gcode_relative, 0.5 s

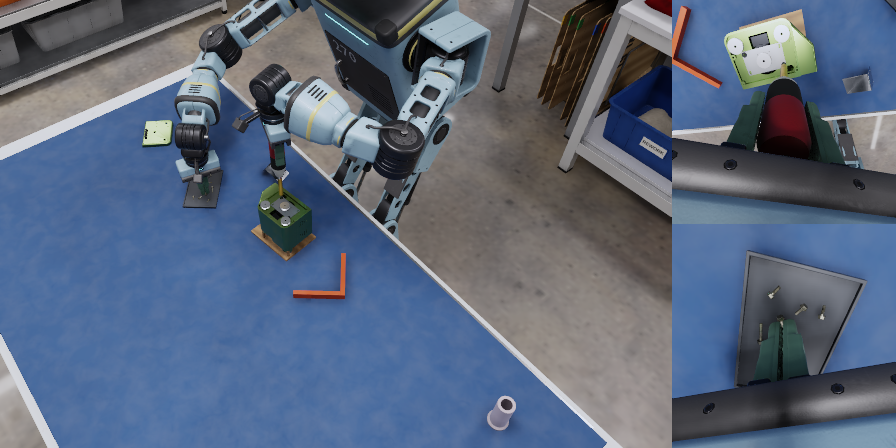R 567 -128 15, 0 0 -100, 97 -25 0, 2. L 463 124 289, 0 0 -100, -34 -94 0, 37. Base. Camera 1018 1024 1329, -40 -48 -78, -78 63 1

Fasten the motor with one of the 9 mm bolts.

T1 G91 G1 X0.0 Y0.0 Z0.0 A0.0 B0.0 C0.0 S0.0
T2 G91 G1 X0.3 Y0.1 Z-11.3 A0.0 B0.0 C0.0 S27.5
